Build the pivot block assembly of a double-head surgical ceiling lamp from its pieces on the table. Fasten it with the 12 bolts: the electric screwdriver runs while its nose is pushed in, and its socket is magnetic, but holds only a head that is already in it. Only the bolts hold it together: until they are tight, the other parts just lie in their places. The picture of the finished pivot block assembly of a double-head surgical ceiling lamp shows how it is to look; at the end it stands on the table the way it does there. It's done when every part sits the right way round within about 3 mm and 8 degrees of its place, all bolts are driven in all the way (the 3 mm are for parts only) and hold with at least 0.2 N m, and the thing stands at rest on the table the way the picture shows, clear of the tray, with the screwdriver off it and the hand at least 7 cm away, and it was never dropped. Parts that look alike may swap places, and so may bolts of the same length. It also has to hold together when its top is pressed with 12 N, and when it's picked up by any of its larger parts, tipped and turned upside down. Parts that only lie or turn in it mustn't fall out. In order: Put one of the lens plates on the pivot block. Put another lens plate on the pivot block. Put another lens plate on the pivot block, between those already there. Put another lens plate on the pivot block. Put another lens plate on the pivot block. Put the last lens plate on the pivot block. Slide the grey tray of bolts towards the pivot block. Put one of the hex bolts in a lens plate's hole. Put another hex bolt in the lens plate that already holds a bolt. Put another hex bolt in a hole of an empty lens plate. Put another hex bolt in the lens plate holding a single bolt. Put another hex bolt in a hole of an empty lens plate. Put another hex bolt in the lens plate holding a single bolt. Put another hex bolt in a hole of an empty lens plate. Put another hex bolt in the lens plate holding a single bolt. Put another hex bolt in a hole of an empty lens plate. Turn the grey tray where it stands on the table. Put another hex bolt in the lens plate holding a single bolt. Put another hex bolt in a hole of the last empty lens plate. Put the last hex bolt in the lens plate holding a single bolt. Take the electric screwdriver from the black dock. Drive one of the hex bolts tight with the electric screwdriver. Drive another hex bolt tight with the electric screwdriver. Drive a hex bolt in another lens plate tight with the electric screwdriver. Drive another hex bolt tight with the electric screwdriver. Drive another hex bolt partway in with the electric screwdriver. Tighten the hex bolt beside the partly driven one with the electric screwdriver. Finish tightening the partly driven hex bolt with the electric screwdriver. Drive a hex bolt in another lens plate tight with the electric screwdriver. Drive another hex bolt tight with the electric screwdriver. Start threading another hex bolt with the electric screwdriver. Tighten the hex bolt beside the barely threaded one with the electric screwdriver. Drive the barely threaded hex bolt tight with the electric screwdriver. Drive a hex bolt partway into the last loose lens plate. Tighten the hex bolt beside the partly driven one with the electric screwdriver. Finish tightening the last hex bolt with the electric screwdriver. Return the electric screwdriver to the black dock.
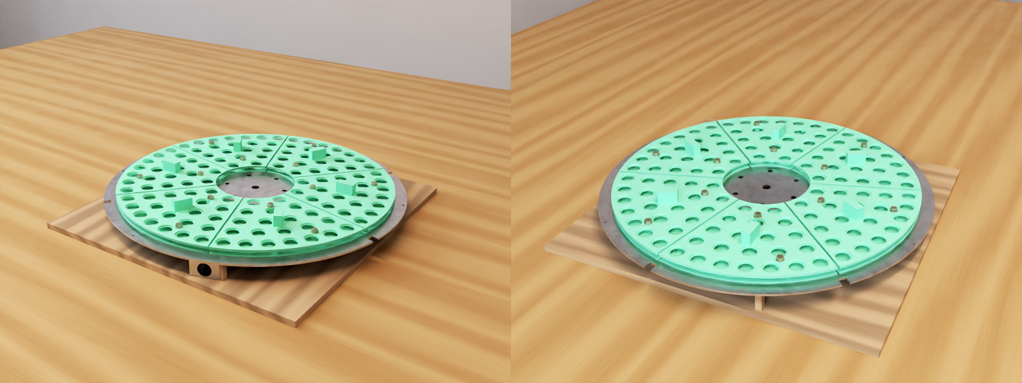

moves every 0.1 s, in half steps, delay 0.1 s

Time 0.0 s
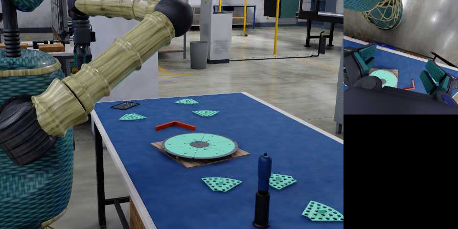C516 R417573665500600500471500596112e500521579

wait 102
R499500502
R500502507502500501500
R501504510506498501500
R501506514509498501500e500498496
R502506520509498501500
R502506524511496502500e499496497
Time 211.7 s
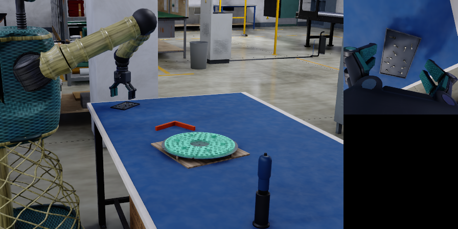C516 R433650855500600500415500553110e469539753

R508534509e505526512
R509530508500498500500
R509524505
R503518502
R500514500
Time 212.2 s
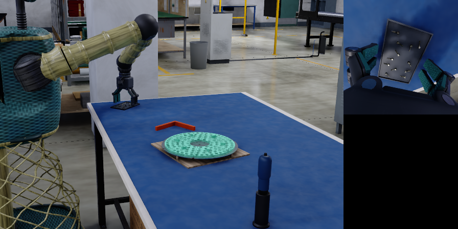C516 R435657856500600500414500551106e470544755

R500510500
R500506500
hold
hold
R500500500500500500480
hold
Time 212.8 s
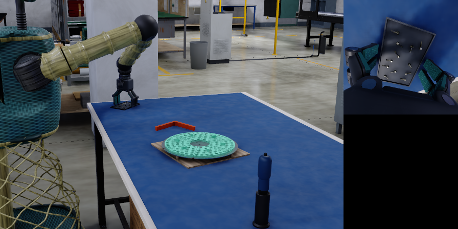C516 R435659856500600500414500551106e470545756

hold
hold
hold
hold
hold
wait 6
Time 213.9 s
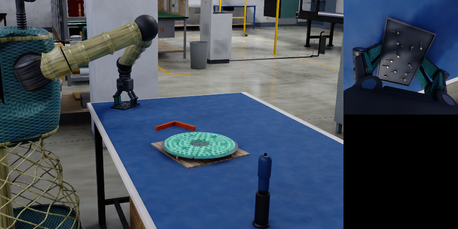C516 R435659856500600500414499551096e470545756

hold
hold
hold
hold
hold
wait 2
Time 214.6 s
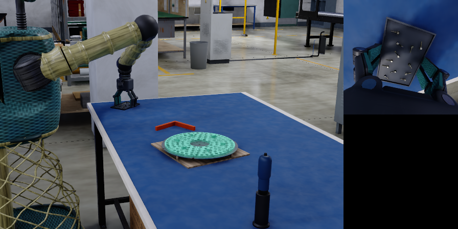C516 R435659856500600500414499551096e470545756

hold
hold
hold
hold
hold
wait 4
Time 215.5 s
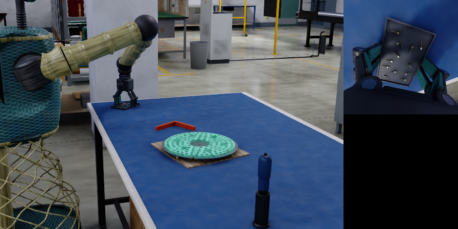C516 R435659856500600500414500551096e470545756

hold
hold
hold
hold
hold
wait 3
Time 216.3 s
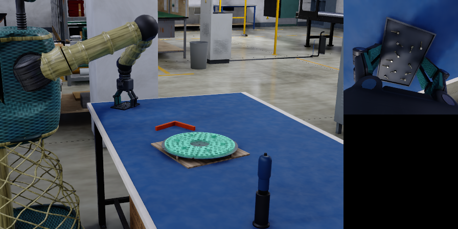C516 R435659856500600500414500551096e470545756

hold
hold
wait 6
R497498501
R498496499
R500494500
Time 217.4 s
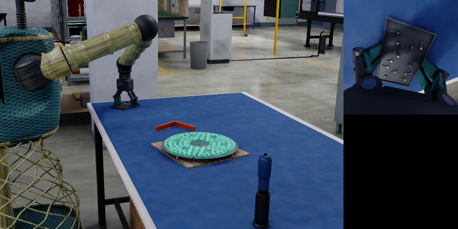C516 R435659856500600500414500551096e470545756

R503490499
R505488496
R510486490e507498483
R517486487500498500500
R525484484
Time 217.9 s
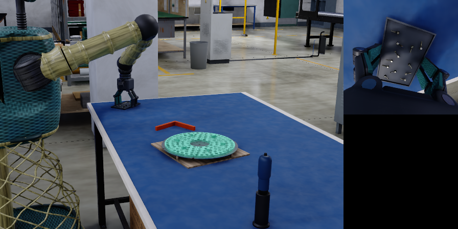C516 R436658855500600500414500551096e471544753

R530486480
R536488474500498500500
R540492470e512504459
R543494469500498500500
R543496469
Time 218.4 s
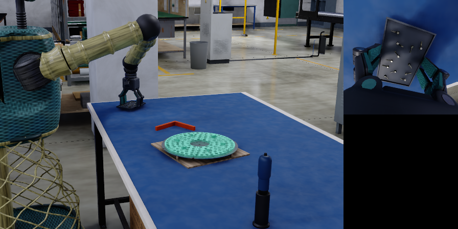C516 R446656848499600500413499549096e474545743

R545494470501498498500
R545492470e511506460
R543494469498498499500
R543496469
R542494471500498500500
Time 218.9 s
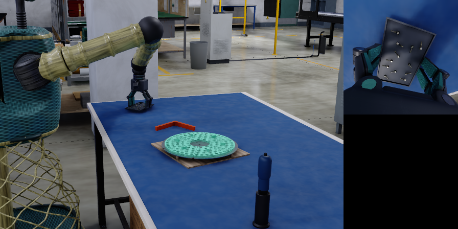C516 R458657840500600500412500548096e476545733

R543492469500498500500
R544492468500498500500e507508460
R543494469500498500500
R542494471500498500500
R542492471
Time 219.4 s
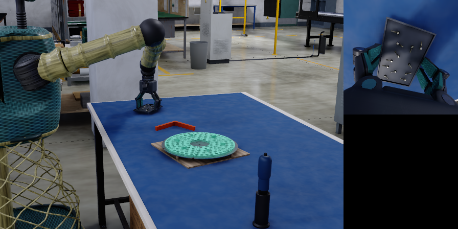C516 R470657832499600500411499546096e478547723

R543492469499498497500e504506465
R543494469
R541496468500498500500
R543494469500498500500
R543492469500498500500
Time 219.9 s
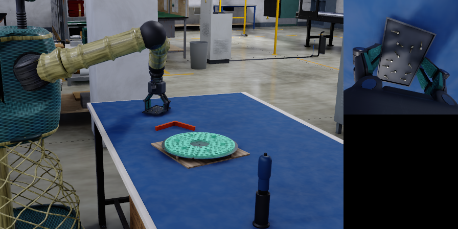C516 R482657824500600500410500544096e479549713

R543492469500498500500
R543494469e502512469
R543494469500498500500
R545494470500498500500
R544492472498498499500
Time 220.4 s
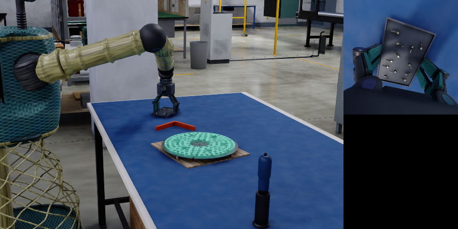C516 R494657815499600501409499542096e479551705

R542494471498498499500
R543494469501498498500e500512472
R544494468501498498500
R544492468500498500500
R542492471500498500500
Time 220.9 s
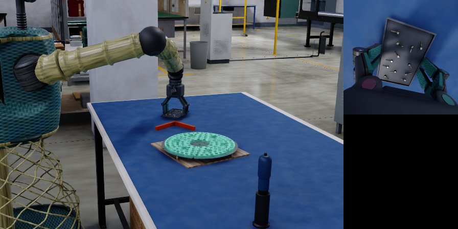C516 R506657807500600501408500540096e479553698

R542494471500498500500
R543494469500498500500e501512478
R543494469498498499500
R543494469
R543492469500498500500
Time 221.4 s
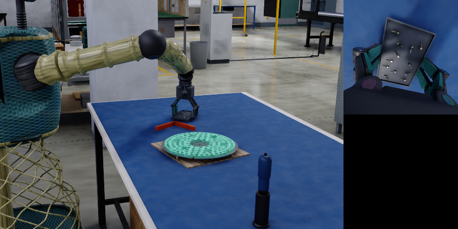C516 R519657799500600500407500538096e479555693

R542492471
R540494470501498498500e500512484
R537496475499498497500
R531496479
R526496483500498500500
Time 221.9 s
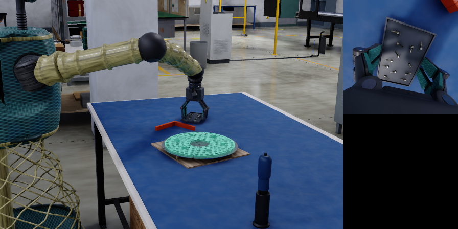C516 R530657791500600500407500536096e479558690

R520496486
R512496491
R505494496
R500494500
hold
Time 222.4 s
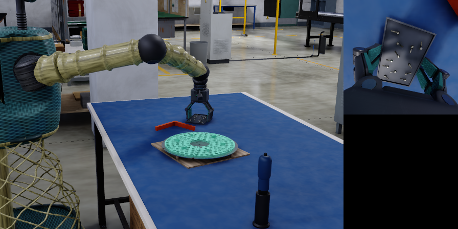C516 R534658788500600501407500536096e479559689

hold
hold
hold
hold
hold
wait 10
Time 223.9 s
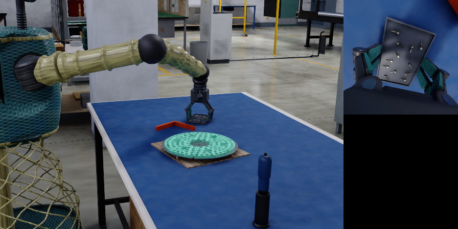C516 R534658788500600501407500536096e479559689

R500494500
R500496500
R498498499
R497498501
R497498501
R499498502
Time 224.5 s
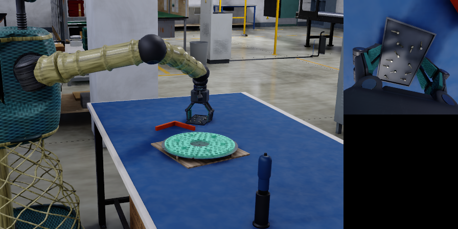C516 R534659788500600500407500536096e479559689

R499500502
R500500500
R500494500500500500500
hold
hold
